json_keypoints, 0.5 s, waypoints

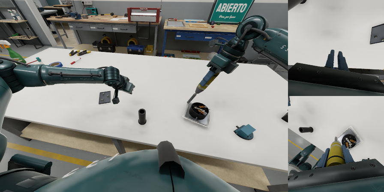R 516 -187 250, -3 24 -97, 68 -71 -20, 37. L 532 186 124, 55 -7 -83, 23 97 7, 13. Base. Camera 109 15 531, 69 13 -71, 18 -98 0
{"right": {"points": [520.3, -216.4, 366.9, 497.1, -167.3, 256.1, 535.7, -207.4, 244.8]}, "left": {"points": [465.9, 194.3, 224.1, 535.5, 201.6, 125.3, 527.9, 169.9, 123.0]}, "base": [0.0, 0.0, 0.000]}

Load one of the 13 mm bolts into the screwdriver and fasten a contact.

{"right": {"points": [498.9, -263.2, 351.6, 490.9, -254.8, 231.8, 505.0, -269.0, 231.5]}, "left": {"points": [505.2, 272.2, 203.5, 547.3, 300.0, 93.5, 557.3, 269.0, 94.3]}, "base": [0.1, 0.1, 0.000]}
